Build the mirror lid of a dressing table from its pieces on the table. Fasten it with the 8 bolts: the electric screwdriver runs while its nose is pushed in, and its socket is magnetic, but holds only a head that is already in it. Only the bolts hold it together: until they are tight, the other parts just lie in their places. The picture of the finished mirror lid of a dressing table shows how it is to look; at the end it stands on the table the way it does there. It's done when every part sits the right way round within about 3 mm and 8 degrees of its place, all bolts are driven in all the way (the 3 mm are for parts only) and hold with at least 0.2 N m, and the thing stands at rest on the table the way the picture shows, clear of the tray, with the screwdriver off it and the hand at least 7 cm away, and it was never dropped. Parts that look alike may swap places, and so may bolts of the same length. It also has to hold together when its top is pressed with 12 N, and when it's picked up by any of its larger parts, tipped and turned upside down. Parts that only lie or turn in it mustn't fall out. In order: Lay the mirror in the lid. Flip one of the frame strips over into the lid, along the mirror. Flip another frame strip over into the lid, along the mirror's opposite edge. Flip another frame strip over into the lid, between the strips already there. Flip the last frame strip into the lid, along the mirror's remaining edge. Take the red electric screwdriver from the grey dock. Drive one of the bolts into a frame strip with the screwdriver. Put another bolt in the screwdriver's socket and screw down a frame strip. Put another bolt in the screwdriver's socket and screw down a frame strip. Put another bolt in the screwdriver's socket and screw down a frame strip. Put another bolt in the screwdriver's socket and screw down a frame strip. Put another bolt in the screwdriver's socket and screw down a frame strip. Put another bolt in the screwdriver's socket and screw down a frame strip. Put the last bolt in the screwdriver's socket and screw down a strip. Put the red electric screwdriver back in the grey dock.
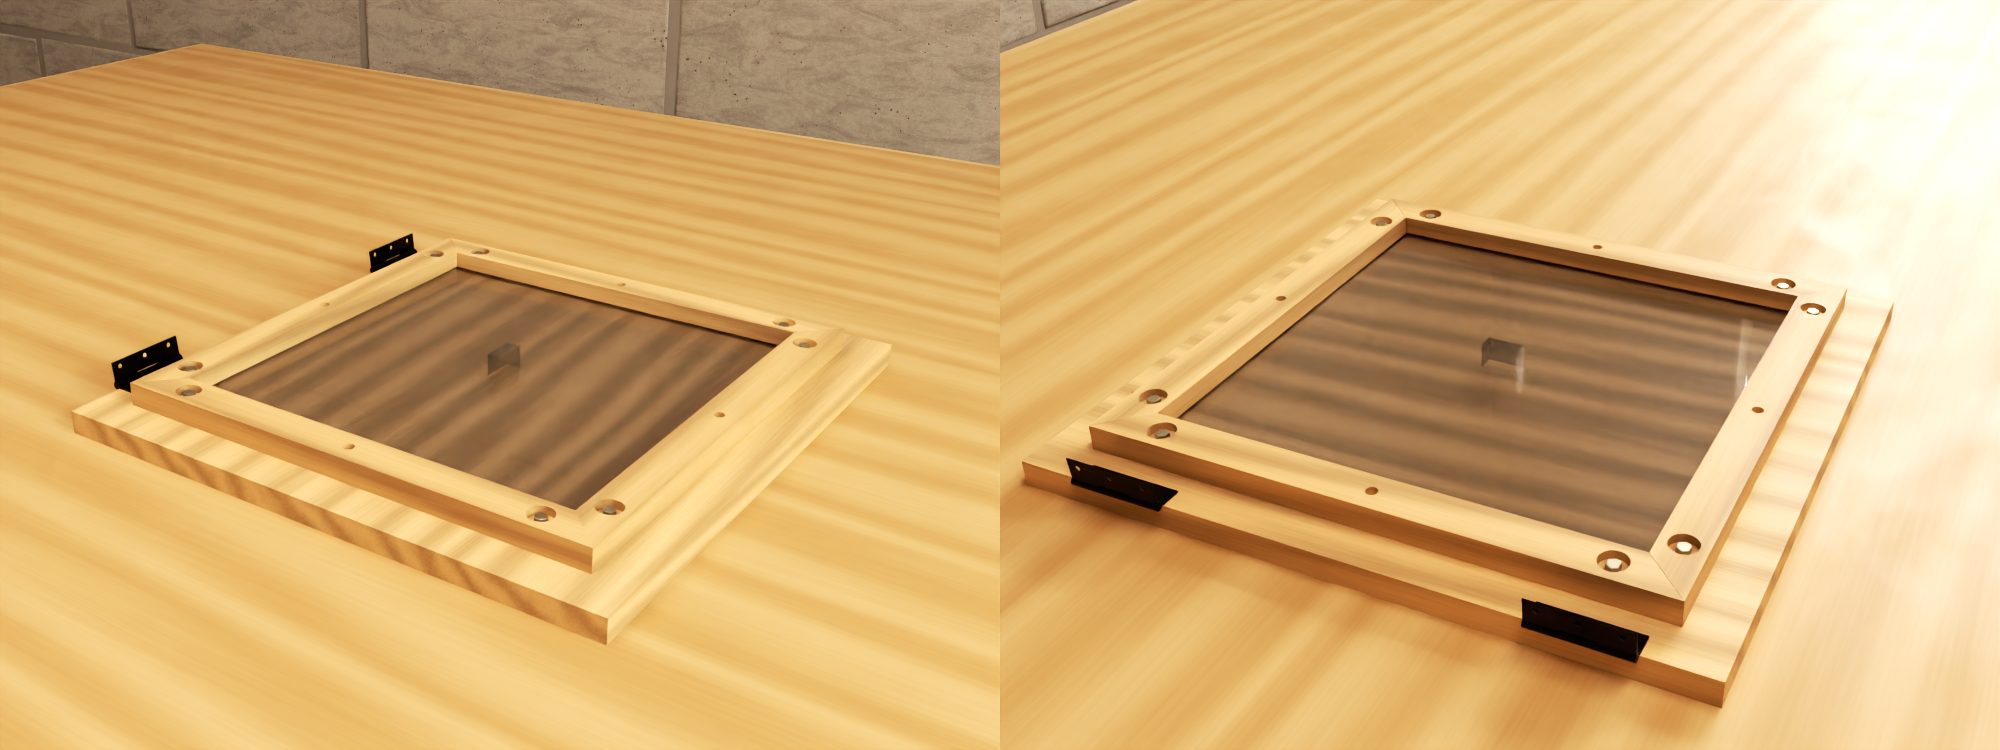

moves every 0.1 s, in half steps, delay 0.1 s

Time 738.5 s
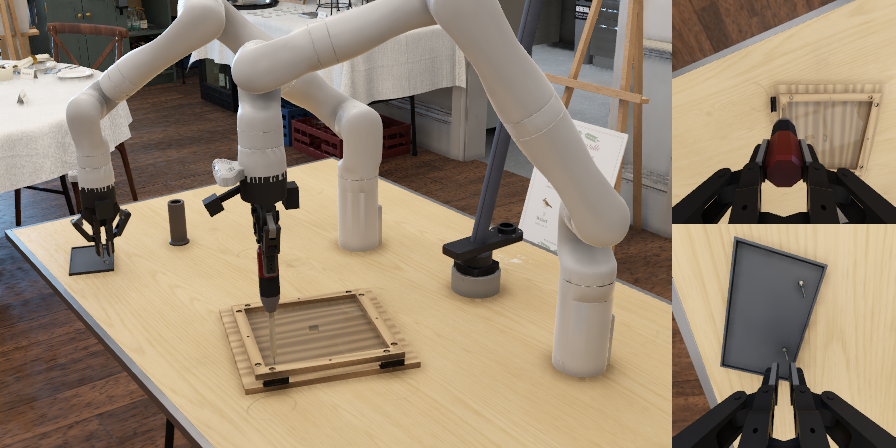C522 R371698704501600498588500547011e434570701 L470654584500600500476500597032e545549586

hold
hold
hold
hold
hold
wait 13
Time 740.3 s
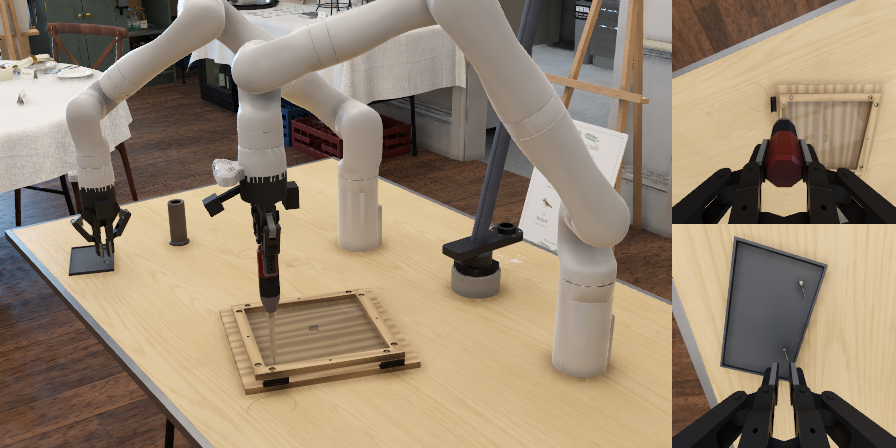C522 R371698704501600498588500547011e434570701 L470654584500600500476500597032e545549586

hold
hold
hold
hold
hold
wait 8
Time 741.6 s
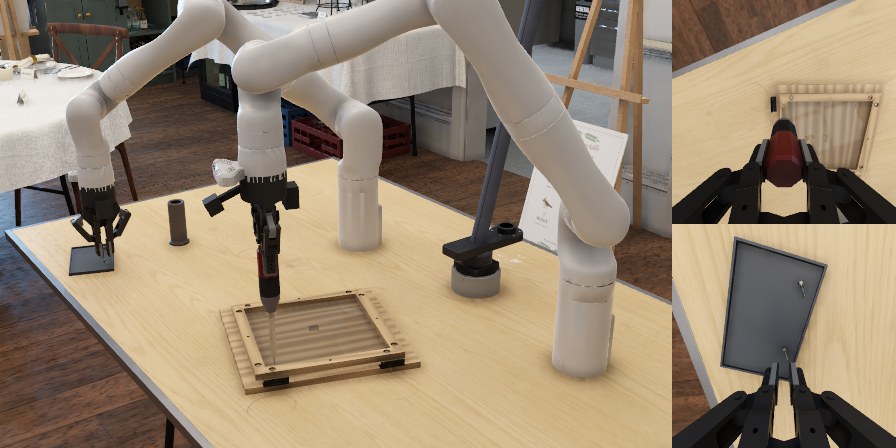C522 R371698704501600498588500547011e434570701 L470654584500600500476500597032e545549586

hold
hold
hold
hold
hold
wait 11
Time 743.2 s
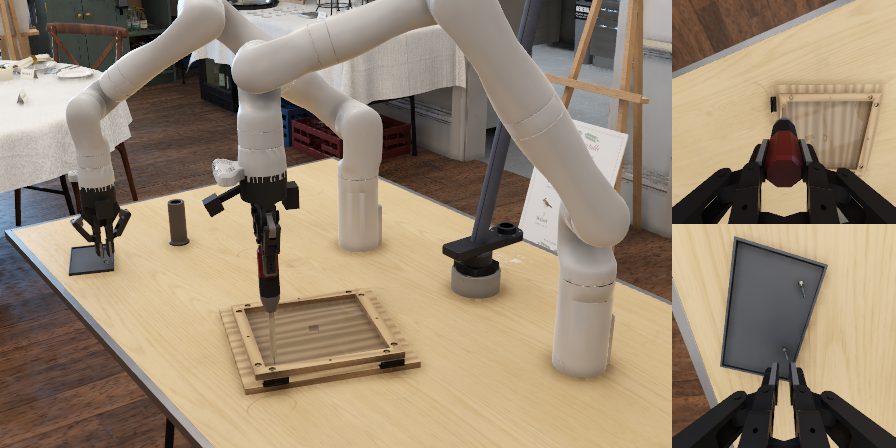C522 R371698704501600498588500547011e434570701 L470654584500600500476500597032e545549586

hold
hold
hold
hold
hold
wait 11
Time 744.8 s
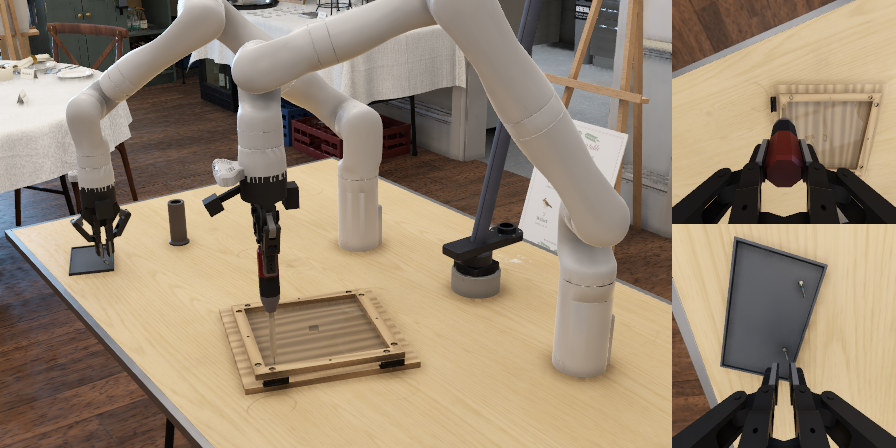C522 R371698704501600498588500547011e434570701 L470654584500600500476500597032e545549586

hold
hold
hold
hold
hold
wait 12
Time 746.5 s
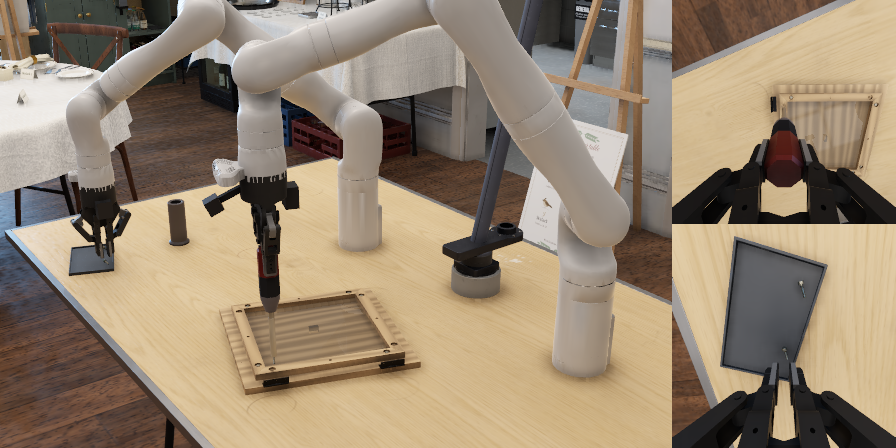C522 R371698704501600498588500547011e434570701 L470654584500600500476500597032e545549586

hold
R498500503 L498502499
R492504514 L497508498
R489510524 L497512496
R492514518 L497510496
R494514506 L498508499
R497512501 L498504499
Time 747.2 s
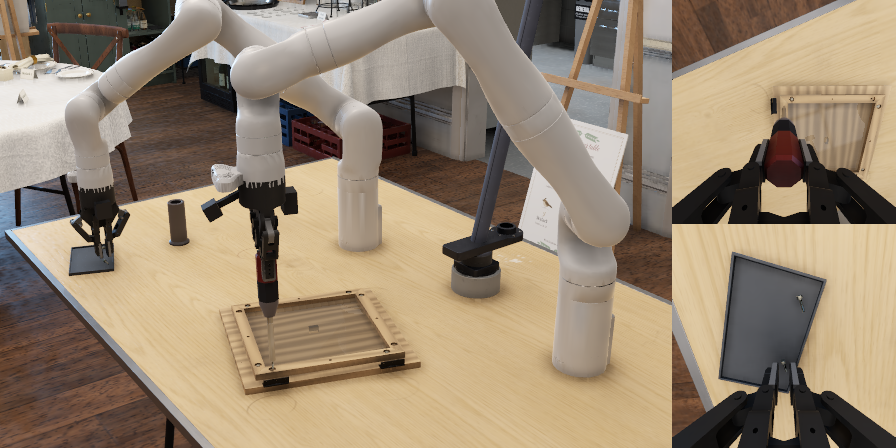C522 R370700707501600498588500547011e432573703 L469657583499600500476500597032e544550585

R497512501
R493508496 L500498500
R490504494
R486502492
R484502491
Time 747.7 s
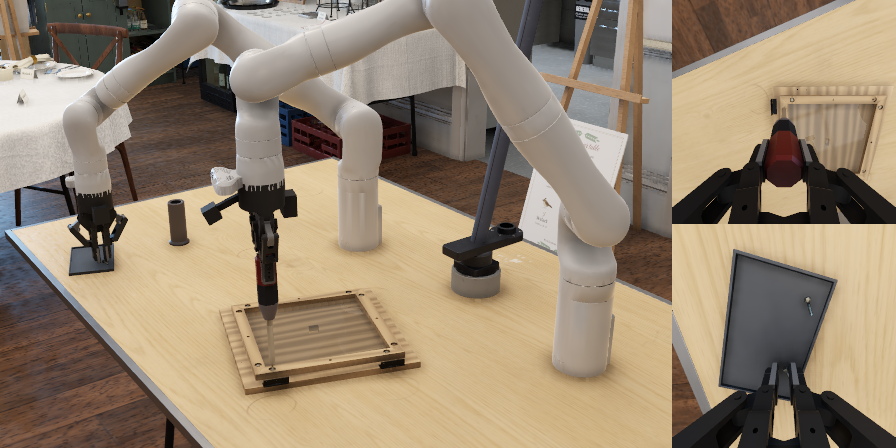C522 R368702707501600498588500547011e430574703 L469657583500600500476500597032e544550585

R484500491
R486500492 L498500499
R485500494 L501500498
R487498495
R493488496 L502498501
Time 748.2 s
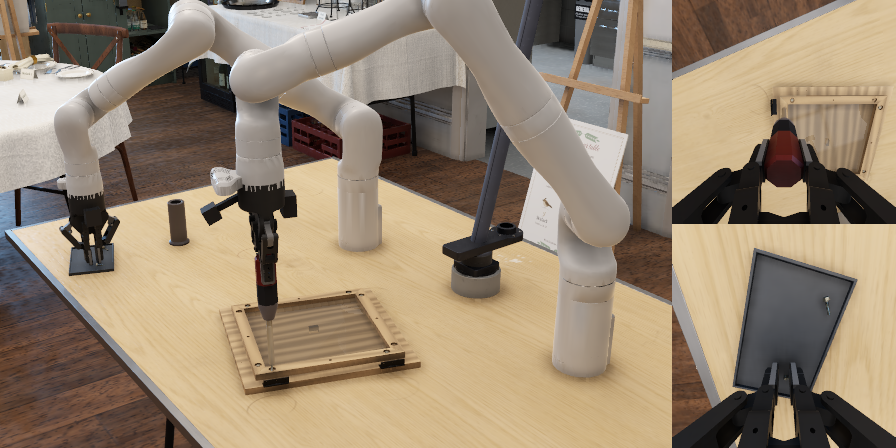C522 R364702705501600499588500547011e428577702 L469658583500600500476500597032e544550585

R498484499500498500500 L501498503
R500486500500490500500 L499502502
R504494500500478500500 L500504500
R507498499500466500500 L500504500
R510496499500456500500
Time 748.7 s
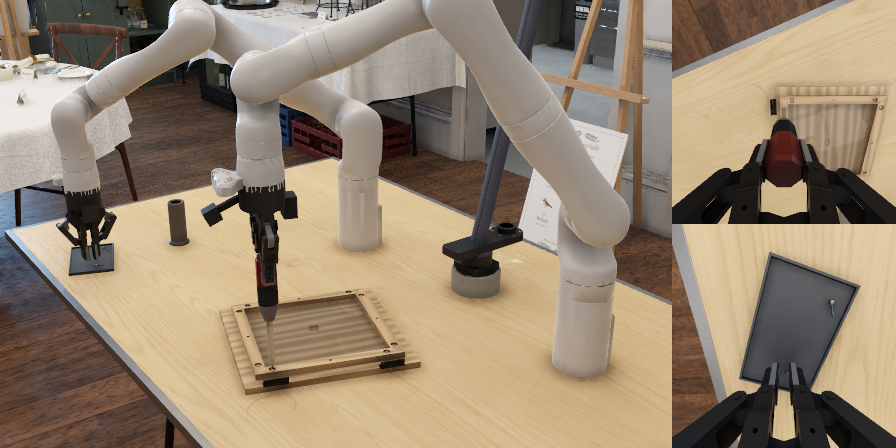C522 R364700705501600499582500557011e429576703 L469658583499600500476500597032e544550585

R510496499500450500500
R511496501500450500500
R512496500500450500500
R511496497500448500500
R512498500498448499500
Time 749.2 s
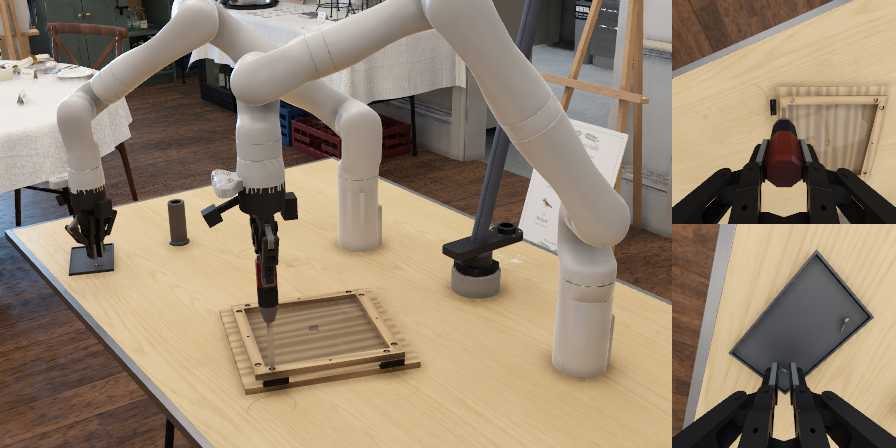C522 R366699704502600499552500586011e430573707 L469659583499600500476500597032e544550585

R512496502498450499500
R511496501500452500500
R509496496500458500500
R508500502500470500500
R504498500500480500500
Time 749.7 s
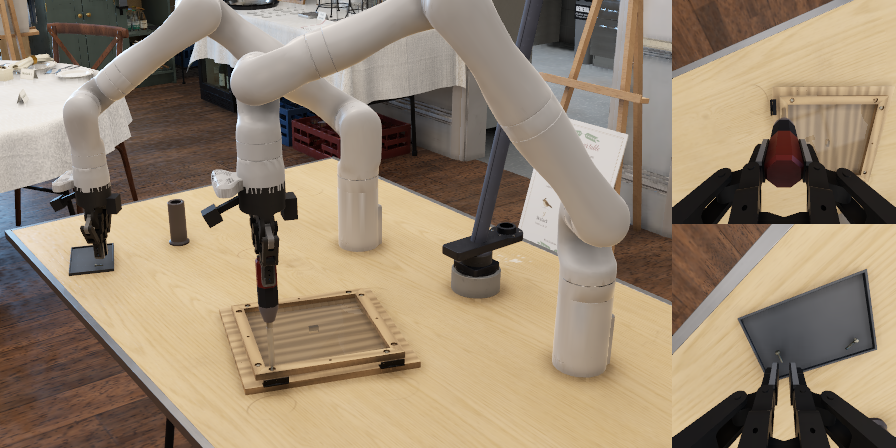C522 R370698705502600500505500600011e431570713 L469659583499600500476500597032e544550585

hold
hold
hold
hold
hold
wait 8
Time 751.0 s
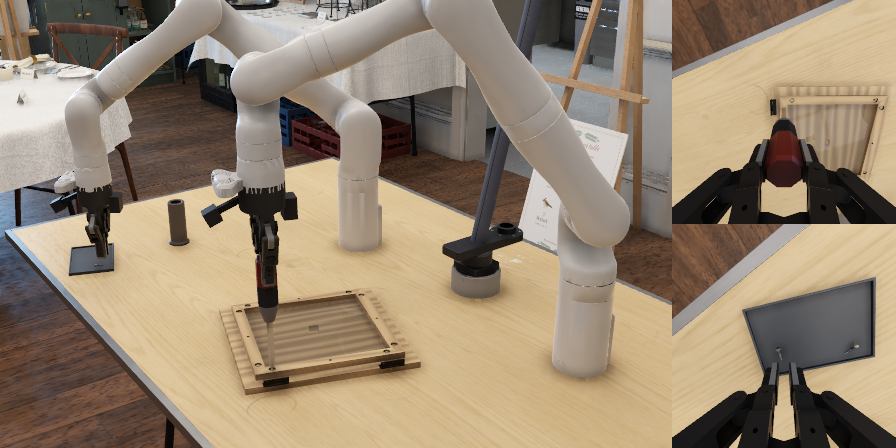C522 R370698704502600500499500600011e431570713 L469658583499600500476500597032e544550585

hold
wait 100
R498502499500494500503 L500500500
R498506499500486500503 L500506500
R498510499500478500503 L500510500
R497514496500470500495 L500512500
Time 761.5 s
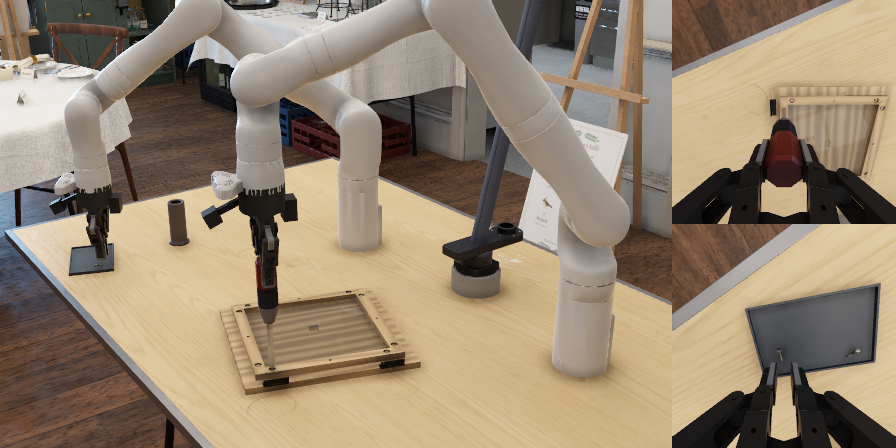C522 R370699704502600501490500599014e430571714 L469660583499600500476500597032e543550585

R496516495500472500500 L500510500
R497518496500482500500
R498516499500492500500
R500514500 L500510500
R500510500
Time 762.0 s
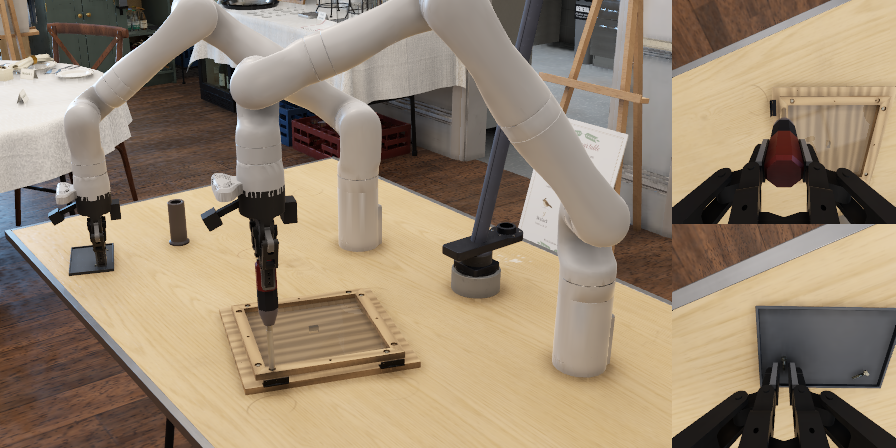C522 R369703704502600501475500597010e428573715 L469660583500600500476500597032e543551585

L500510500
hold
R502504501500500500495
R502504501500500500495
R502504501500500500495
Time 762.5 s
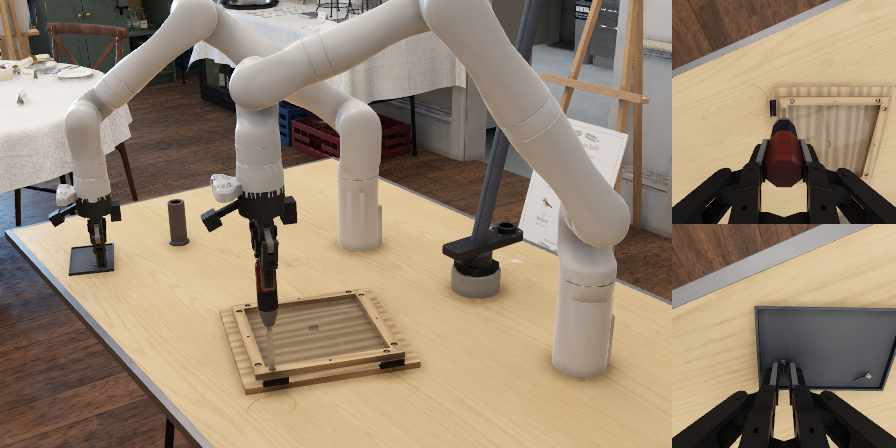C522 R369703704502600501475500597010e428573715 L469660583500600500476500597032e543551585

hold
hold
hold
hold
hold
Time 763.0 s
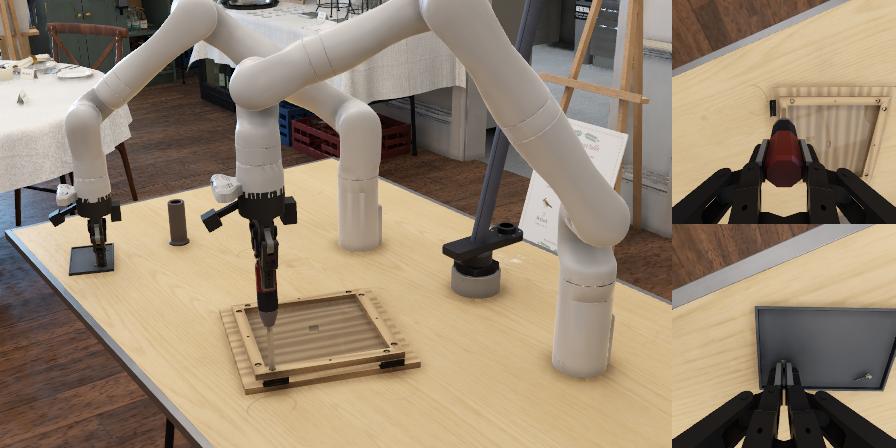C522 R369703704502600501475500597002e428573715 L469660583500600500476500597032e543551585

L502508501
hold
hold
hold
hold
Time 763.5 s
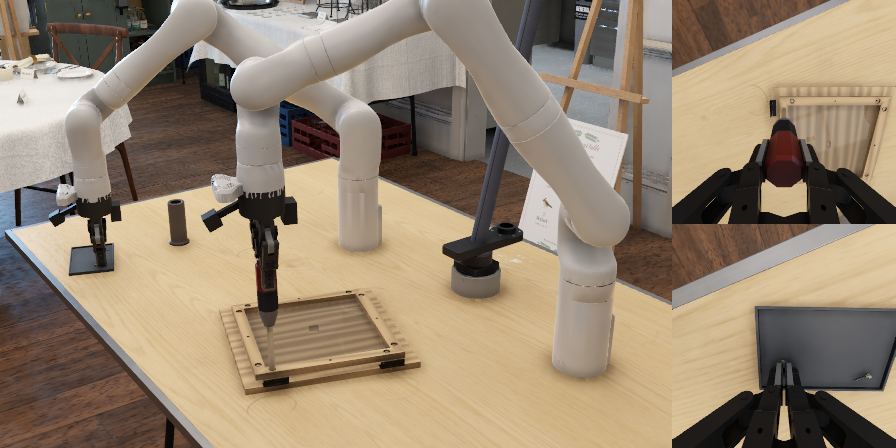C522 R369703704502600501475500597002e428573715 L469660583499600500476500597032e543551585

hold
hold
hold
hold
hold
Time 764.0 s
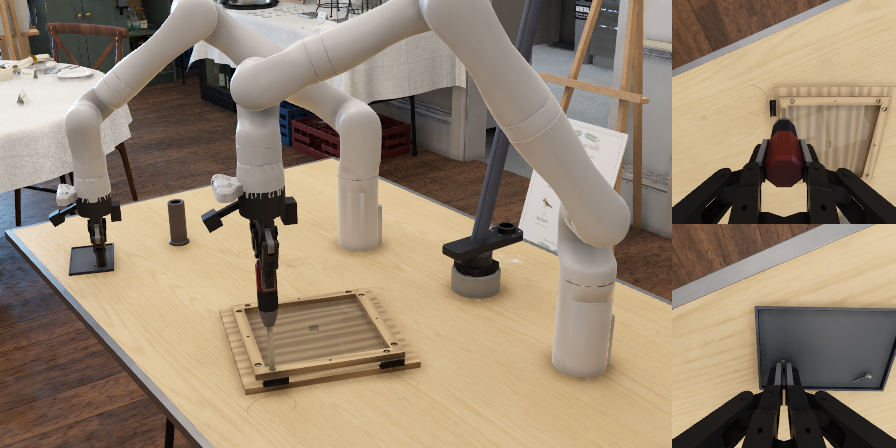C522 R369703704502600501475500597002e428573715 L469661583499600500476500597032e543551585

hold
hold
hold
hold
hold
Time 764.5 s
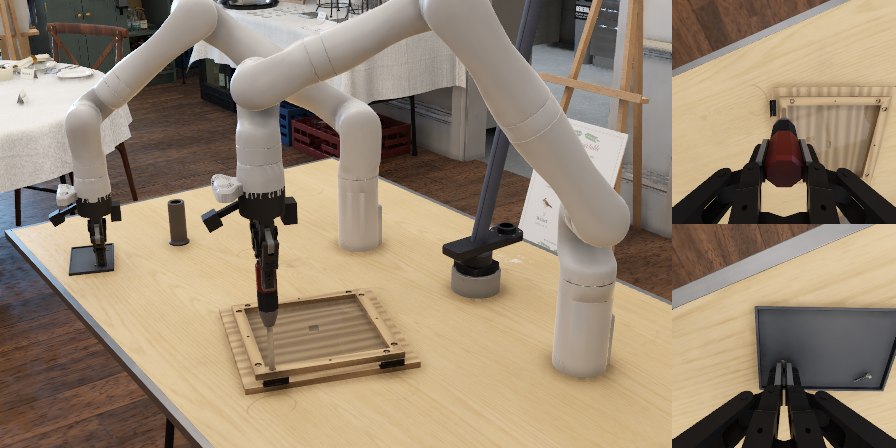C522 R369703704502600501475500597002e428573715 L469661583499600500476500597032e543551585

hold
hold
hold
hold
hold
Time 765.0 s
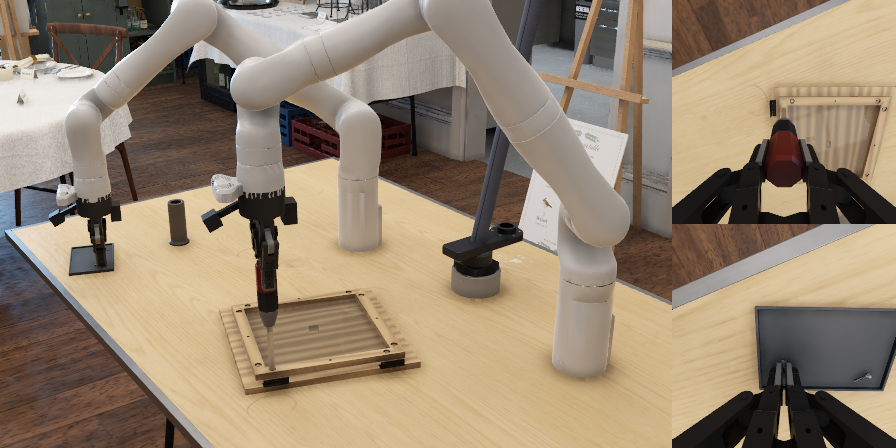C522 R369703704502600501475500597002e428573715 L469661583499600500476500597032e543551585

hold
hold
hold
hold
hold
